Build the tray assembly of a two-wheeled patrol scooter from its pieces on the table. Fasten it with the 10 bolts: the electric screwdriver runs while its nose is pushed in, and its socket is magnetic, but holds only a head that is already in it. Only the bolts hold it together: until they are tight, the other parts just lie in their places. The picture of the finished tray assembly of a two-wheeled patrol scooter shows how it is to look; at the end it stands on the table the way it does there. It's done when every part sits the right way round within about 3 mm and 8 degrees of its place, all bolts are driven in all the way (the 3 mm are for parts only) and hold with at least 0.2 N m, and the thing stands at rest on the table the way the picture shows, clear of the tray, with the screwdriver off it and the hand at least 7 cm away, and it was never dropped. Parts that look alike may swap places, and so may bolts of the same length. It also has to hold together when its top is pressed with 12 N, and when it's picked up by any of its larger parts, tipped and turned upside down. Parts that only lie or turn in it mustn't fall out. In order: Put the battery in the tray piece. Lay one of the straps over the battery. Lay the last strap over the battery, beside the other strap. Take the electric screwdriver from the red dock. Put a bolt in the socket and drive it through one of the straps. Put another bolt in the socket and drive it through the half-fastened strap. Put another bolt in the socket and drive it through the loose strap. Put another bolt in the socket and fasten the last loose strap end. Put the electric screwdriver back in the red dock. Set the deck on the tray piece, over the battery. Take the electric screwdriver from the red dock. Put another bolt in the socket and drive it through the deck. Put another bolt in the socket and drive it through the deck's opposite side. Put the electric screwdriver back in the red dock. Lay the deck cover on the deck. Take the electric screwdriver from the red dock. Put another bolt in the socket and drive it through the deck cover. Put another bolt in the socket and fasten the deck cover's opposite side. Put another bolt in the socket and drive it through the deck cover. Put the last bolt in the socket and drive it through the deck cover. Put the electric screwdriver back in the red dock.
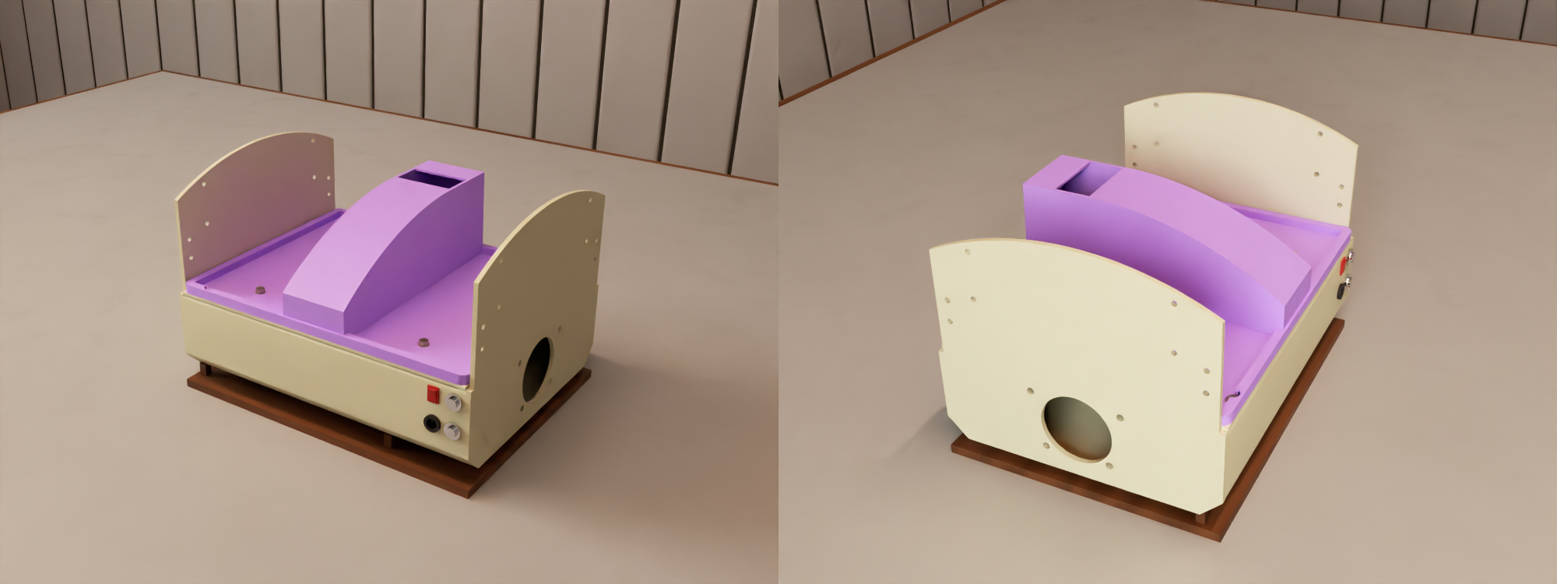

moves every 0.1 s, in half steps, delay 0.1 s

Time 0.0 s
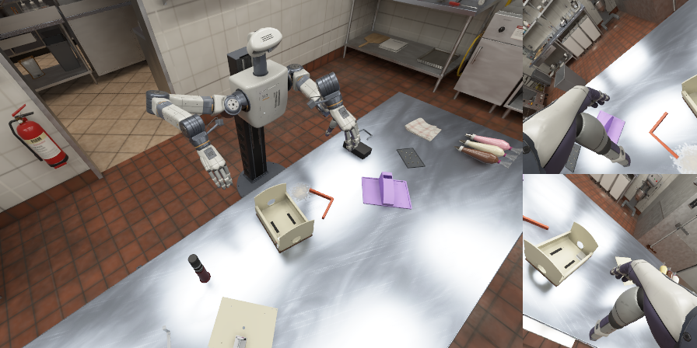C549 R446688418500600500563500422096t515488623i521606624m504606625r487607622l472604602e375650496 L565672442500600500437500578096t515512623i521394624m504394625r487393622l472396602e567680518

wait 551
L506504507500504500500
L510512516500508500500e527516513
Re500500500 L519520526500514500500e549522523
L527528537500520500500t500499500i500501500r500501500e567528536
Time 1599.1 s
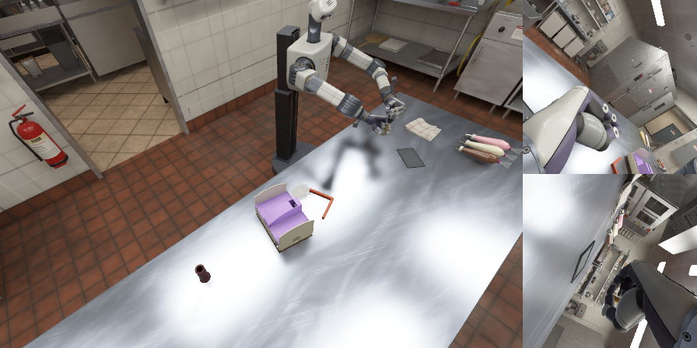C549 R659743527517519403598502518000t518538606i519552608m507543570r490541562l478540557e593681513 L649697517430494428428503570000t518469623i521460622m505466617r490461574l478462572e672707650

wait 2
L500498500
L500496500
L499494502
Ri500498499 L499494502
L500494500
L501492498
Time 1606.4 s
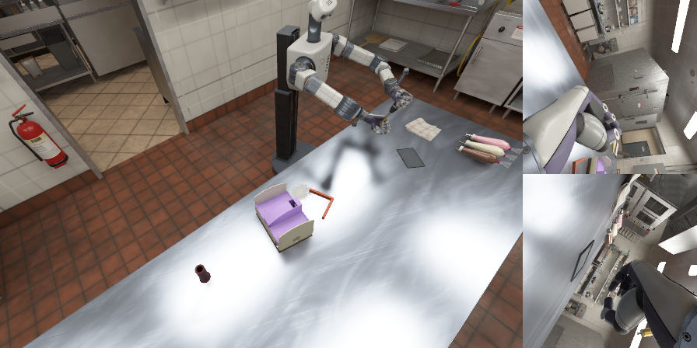C549 R657741527517519403598502518003t517533607i518560608m507543573r490541565l478540558e590683511 L659679521443461427432472568000t518471623i521459622m505459622r490461574l478462572e675701653

R495462449 L546474515493498563500t500497499
R495462449 L550476517491500562500
R494462451e450480470 L551480519492500560500
R494462451 L552484522489500561500
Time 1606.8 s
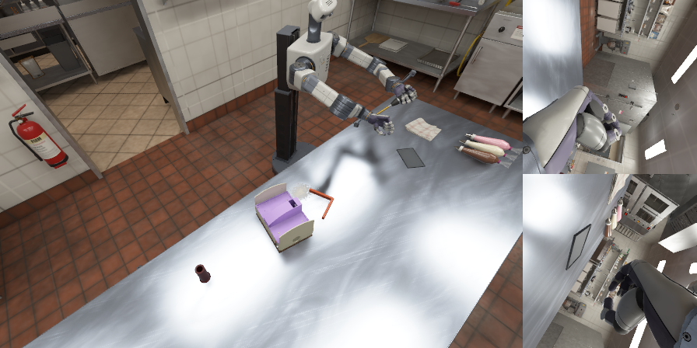C549 R656733516517519403598502518004t517533607i518560608m506543574r490540566l478539559e582676505 L670673524469435431451448570000t518471623i521458623m505459622r490461574l478462572e673707655

R493466450 L551486524488500563500
R494468451 L549494523486502562500
R497468450 L551494524484502561500
R495466449 L548498525484502561500
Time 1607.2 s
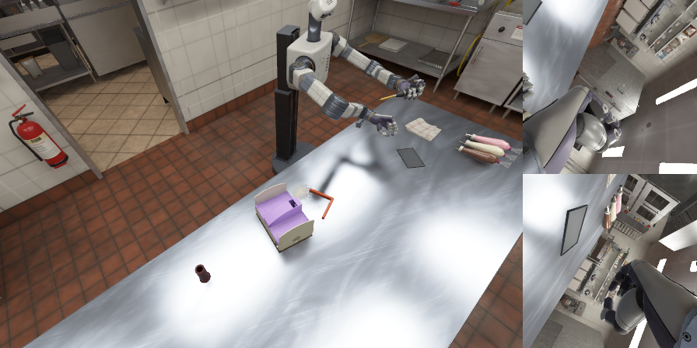C549 R655726505517519403598502518004t517533607i518560608m506543574r490540566l478539559e572671499 L683670529502422437479438576000t517471623i521458623m505459622r490461574l478462572e670712657

R493462450 L547496527485502559500
R493462453 L543498527483504560500e484534501
R493464453 L540498528481504560500
R496468456e466480493 L541504526479504559500
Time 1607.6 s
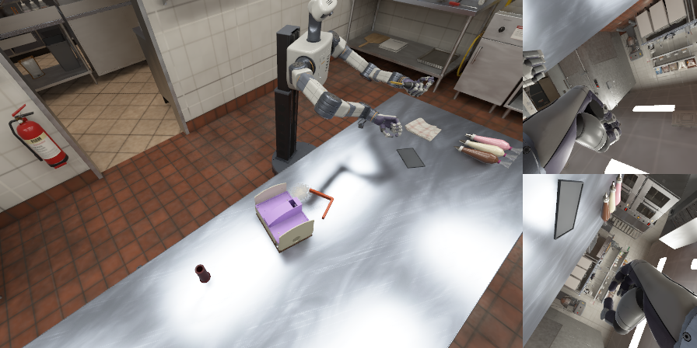C549 R654718494517519403598502518004t517533607i518560608m506543574r490540566l478539559e562667496 L695669536536424446508445583000t517471623i521458623m505459622r490461574l478462572e666719658

R497474463 L542500529478502560500
R499484475 L539504529478504560500
R500486482 L537502530475504559500
R501490489 L536506528475504557500
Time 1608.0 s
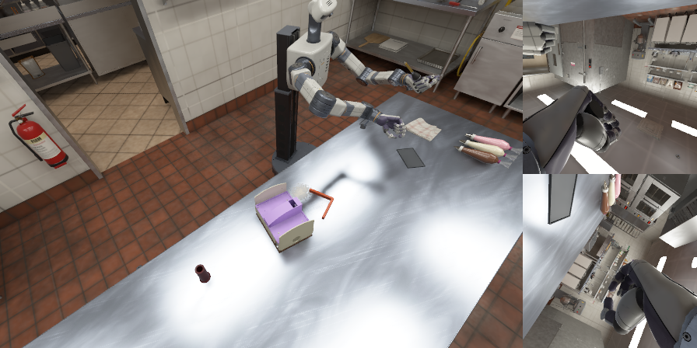C549 R654712486517519403598502518004t517533607i518560608m506543574r490540566l478539559e555663495 L706671543569442457533472590000t517471623i521458623m505459622r490461574l478462572e660727656

L534506527475504557500
L524504520480502542500
L509502509491500520500
hold
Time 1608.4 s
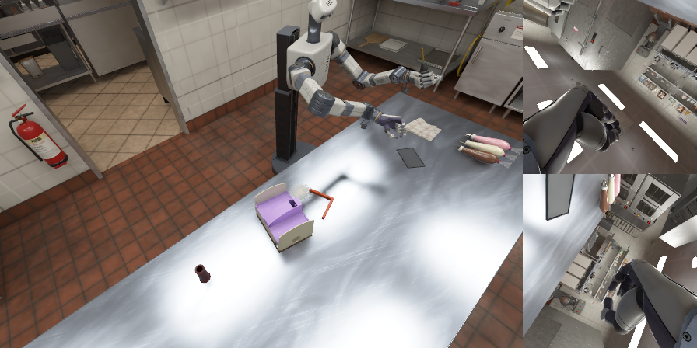C549 R654712485517519403598502518004t517533607i518560608m506543574r490540566l478539559e555663495 L713673548584461462540498592000t517471623i521458623m505459622r490461574l478462572e656730655

L498498499501500503500
hold
L499498502
hold
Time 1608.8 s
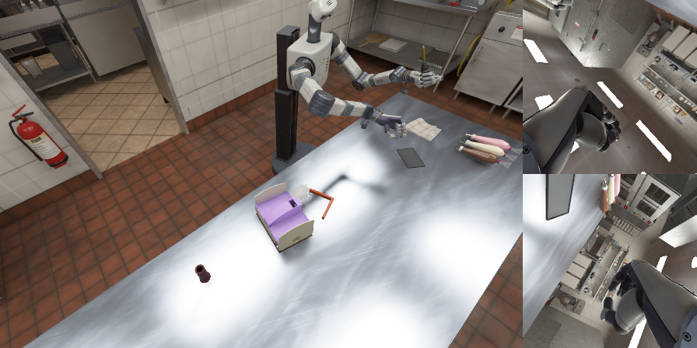C549 R654712485517519403598502518004t517533607i518560608m506543574r490540566l478539559e555663495 L713673548585463462540500591000t517471623i521458623m505459622r490461574l478462572e656730654

hold
hold
R500500500 L509502509491502518500
L520508523479504541500
R500500500 L526508530472504555500
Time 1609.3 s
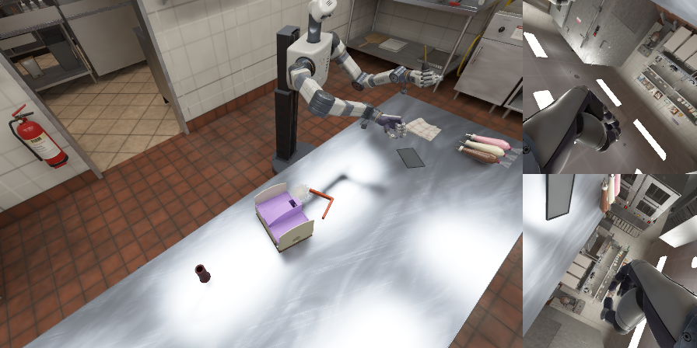C549 R654712485517519403598502518004t517533607i518560608m506543574r490540566l478539559e555663495 L714674549588469463541508591000t517471623i521458623m505459622r490461574l478462572e655731654

L528506531469504556500t500498500
L527506528467504555500
L525506527468504554500
L520504527466504553500e478510481
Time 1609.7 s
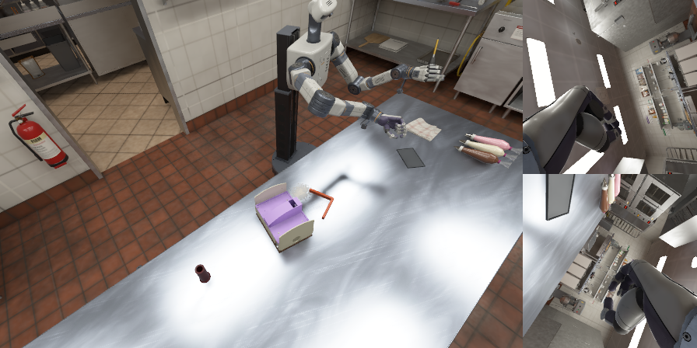C549 R654712485517519403598502518004t517533607i518560608m506543574r490540566l478539559e555663495 L720677556593498464533545583000t517472623i521458622m505459622r490461574l478462572e648735649

L520504527465504552500e492504494
R500498500 L519502529464504554500e496502498
L519498531465502552500e498502499
L517498530464502549500e499502502
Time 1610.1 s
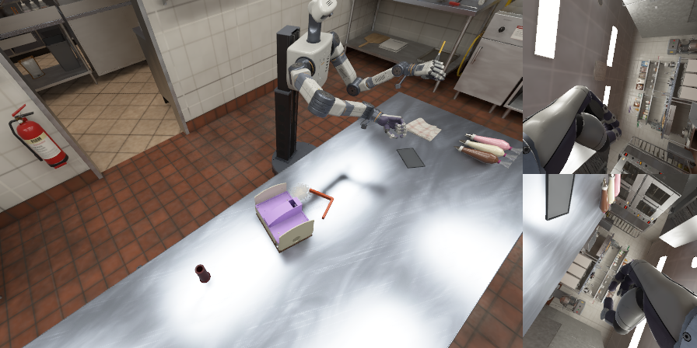C549 R654712484517519403598502518004t517533607i518560608m506543574r490540566l478539559e555663495 L725679562587524457512575565000t517472623i521458622m505459622r490461574l478462572e646736647

L517500530462502548500e499502506
L516500532462502548500e501502507
L515496534460502547500e503502508
L516494532458502547500e503500508
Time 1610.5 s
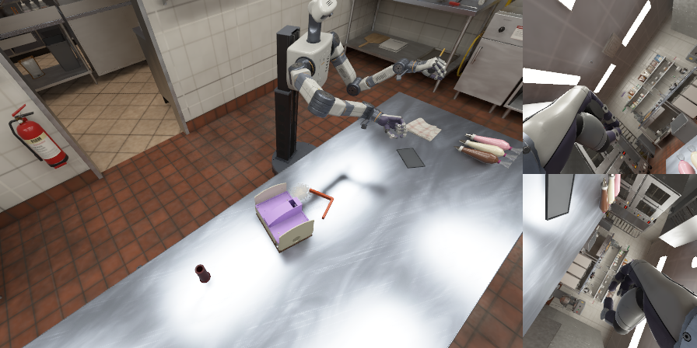C549 R654712484517519403598502518004t517533607i518560608m506543574r490540566l478539559e555663495 L728680568574539446482590540000t517472623i521458622m505459622r490461574l478463572e646737649

L518492533458502547500e505500509
L515492534458500547500e506500511
L514490535457500544500e506500511
L514490535456500541500e505500513
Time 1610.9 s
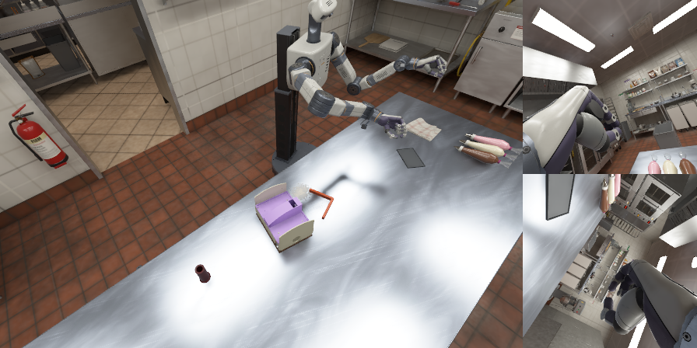C549 R654712484517519403598502518004t517533607i518560608m506543574r490540566l478539559e555663495 L731679575559542431451587511000t517472623i521458622m505459622r490461574l478463572e647737651

L514490535456500541500e507500514
L516490536455500543500e507500514
L516488536454498542500e508498515
L518488537454498540500e509498518
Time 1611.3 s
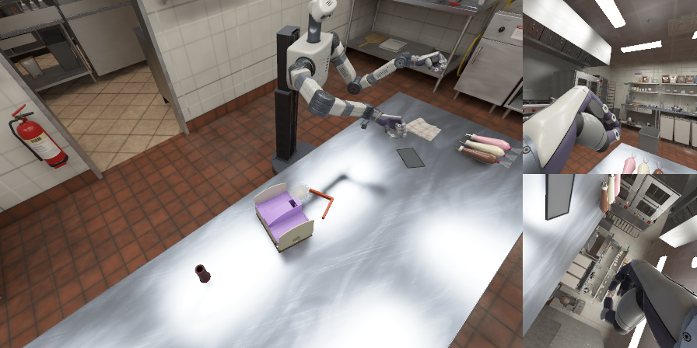C549 R654712484517519403598502518004t517533607i518560608m506543574r490540566l478539559e555663495 L734677582547532418426566484000t517472623i521458622m505459622r490461574l478463572e648737653

L519490540453498538500e509498519
L519492540454496536500e509500522
L519494540456496537500e510498525
L516494536461498532500e510496525
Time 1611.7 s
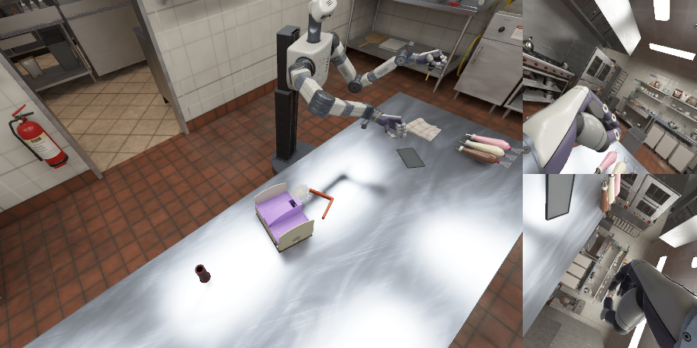C549 R654712484517519403598502518004t517533607i518560608m506543574r490540566l478539559e555663495 L738674590542513410413533464000t517472623i521458622m505459622r490461574l478463572e649737657

L512492532467498524500e511496527
L509492524476498518500e509498518
L506494516485498513500
L503496508492498507500
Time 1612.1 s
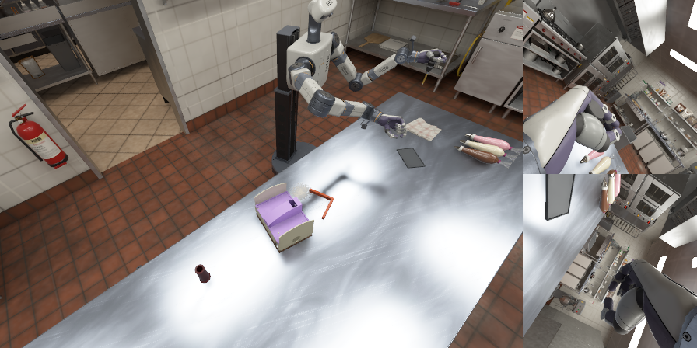C549 R654712485517519403598502518004t517533607i518560608m506543574r490540566l478539559e555663495 L741673597542499409410508458000t517472623i521459622m505459622r490461574l478462572e651737662

hold
hold
hold
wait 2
B500499499
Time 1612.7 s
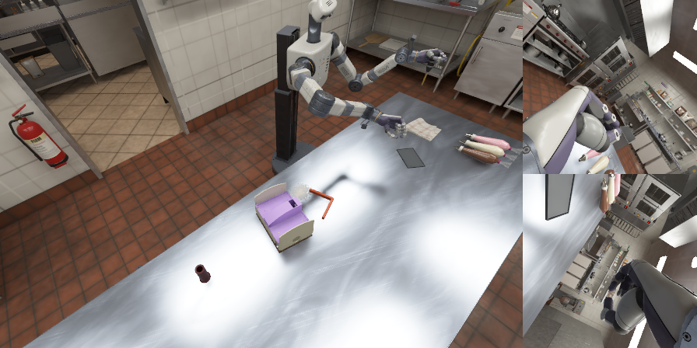C549 R654712484517519403598502518004t517533607i518560608m506543574r490540566l478539559e555663495 L741672597543497410410505457000t517472623i521459622m505459622r490461574l478462572e651737661

B499495496
B496488491
B493481485
B491473479
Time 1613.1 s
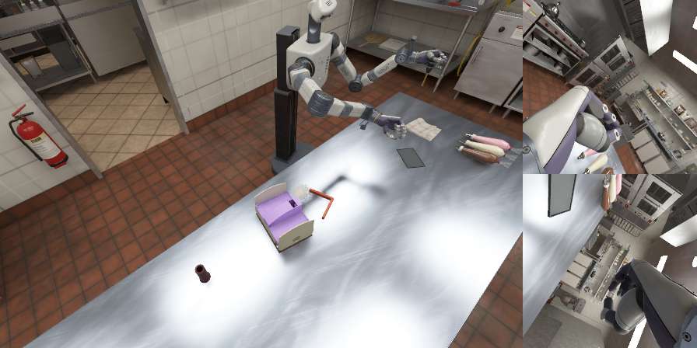C549 R651712482516519403599502516004t517533607i518560608m506543574r490540566l478539559e551663493 L740673594542497409409505458000t517472623i521459622m505459622r490461574l478462572e649737658

L493494497 B489466474
B488460469
B487453464
B487447460
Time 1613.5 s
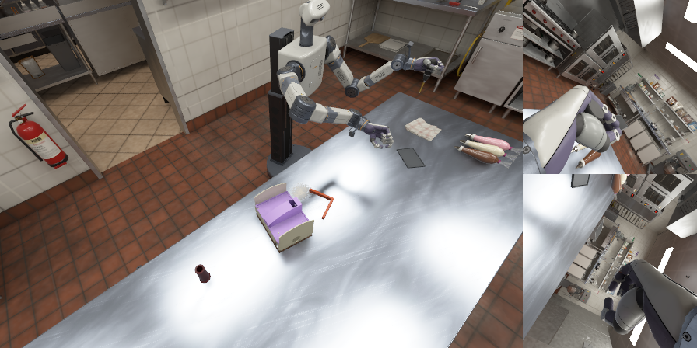C549 R627712465508519402600502509004t517533607i518560608m506543574r490540566l478539559e529663484 L724673570535497406406505465000t517472623i521459622m505459622r490461574l478462572e639737641

B488442457
B488438455
B490434452
B492432451
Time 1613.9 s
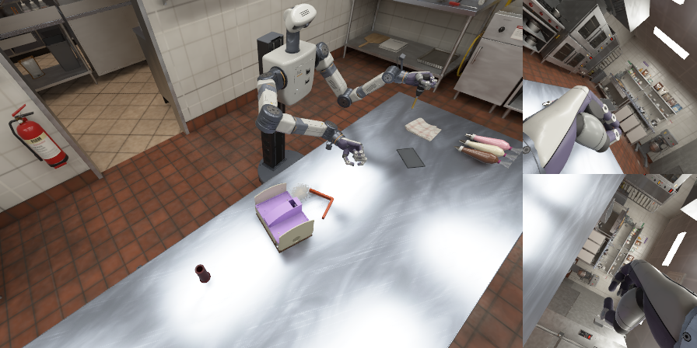C549 R585712439496519402600502496004t517533607i518560608m506543574r490540566l478539559e491663470 L695673530522497403403505478000t517472623i521459622m505459622r490461573l478462572e621737612

B494431450
B498430450
B500432451
B502433452
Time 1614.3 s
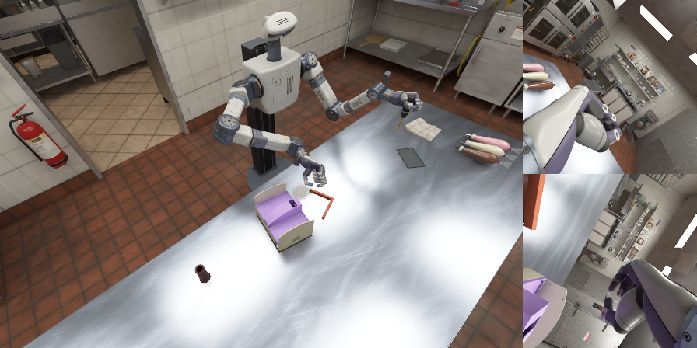C549 R535712412481519404598502481004t517533607i518560608m506543574r490540566l478539559e447663457 L657672485507497400400506493000t517472623i521459622m505459622r490461573l478462572e596737577

B505437455
B507441458
B508446461
B508453465
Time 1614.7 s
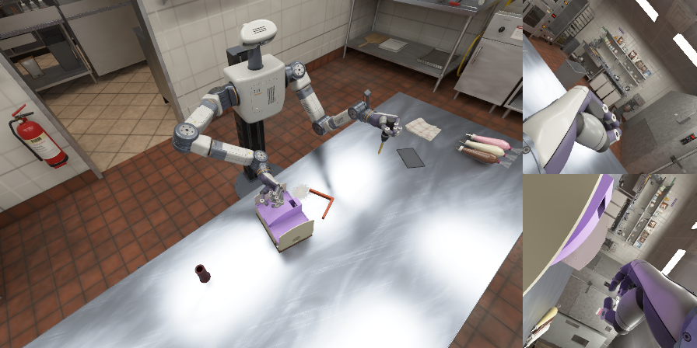C549 R488712390468519407594502467004t517533607i518560608m506543574r490540566l478539559e407663448 L619672446493497400400506507000t517472623i521459622m505459622r490461573l478462572e572737545

B509459469
B509466473
B507473479
B505480485
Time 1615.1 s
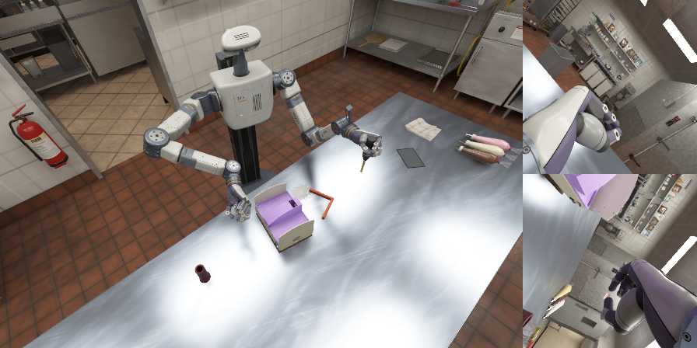C549 R453712377458519411591502458004t517533607i518560608m506543574r490540566l478539559e376663442 L589672418483497402402506517000t517472623i521459622m505459622r490461573l478462572e551737521

B503488491
hold
L505500504502502501500
L504500502
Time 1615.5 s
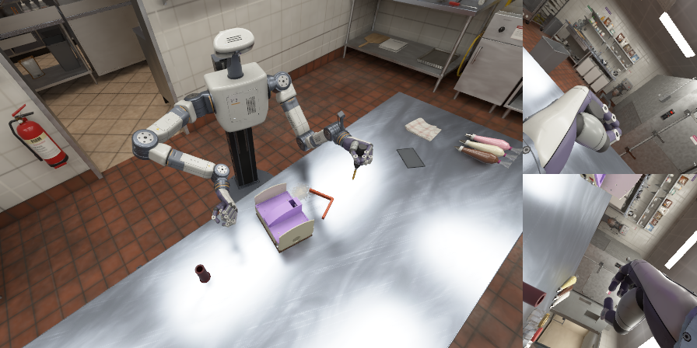C549 R444712374456519412589502455004t517533607i518560608m506543574r490540566l478539559e372663442 L582672412480497402402506519000t517472623i521459622m505459622r490461573l478462572e548737517

hold
hold
hold
hold
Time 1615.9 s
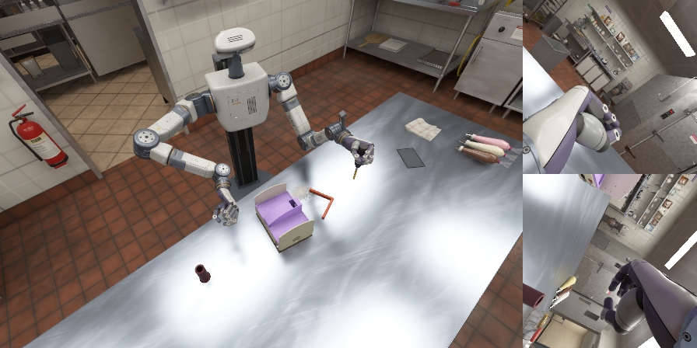C549 R445712375456519412589502455004t517533607i518560608m506543574r490540566l478539559e372663442 L583672413480498402402505520000t517472623i521459622m505459622r490461573l478462572e549737518

hold
hold
hold
hold
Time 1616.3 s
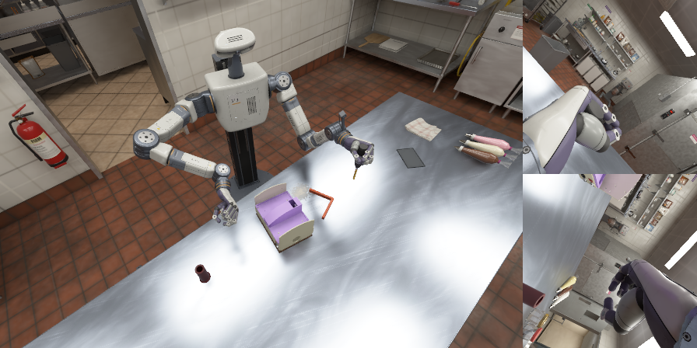C549 R445712375456519412589502455004t517533607i518560608m506543574r490540566l478539559e372663442 L583672413480498402402505520000t517472623i521459622m505459622r490461573l478462572e549737518

hold
hold
hold
hold
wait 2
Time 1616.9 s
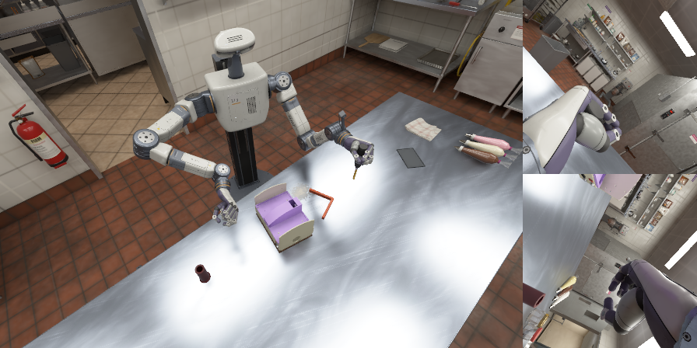C549 R445712375456519412589502455004t517533607i518560608m506543574r490540566l478539559e372663442 L583672413480498402402505520000t517472623i521459622m505459622r490461573l478462572e549737518

hold
hold
hold
hold
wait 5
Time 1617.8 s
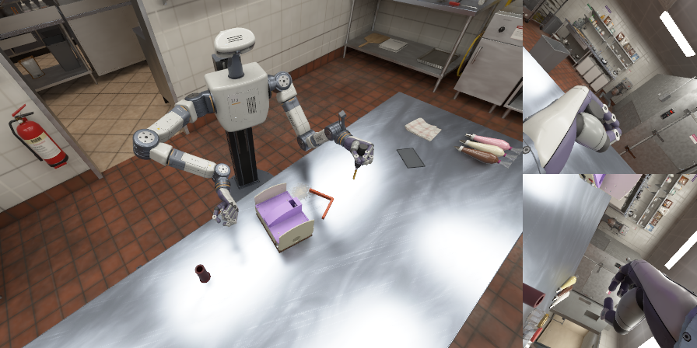C549 R445712375456519412589502455004t517533607i518560608m506543574r490540566l478539559e372663442 L583672413480498402402505520000t517472623i521459622m505459622r490461573l478462572e549737518

hold
hold
hold
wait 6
R500500500501500498500 L496498500502502501500
